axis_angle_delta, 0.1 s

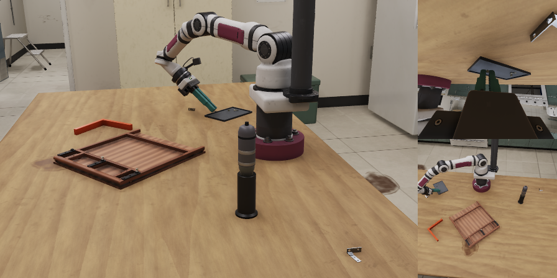R 119 -380 791, -64 36 -67, -48 -88 -2, 6. Camera 360 1285 1254, -13 -94 -33, -99 14 -2

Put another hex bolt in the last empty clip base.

position: 2.0 1.7 1.7; rotation: 0.36 -0.72 0.60 6.1; gripper: 0.4
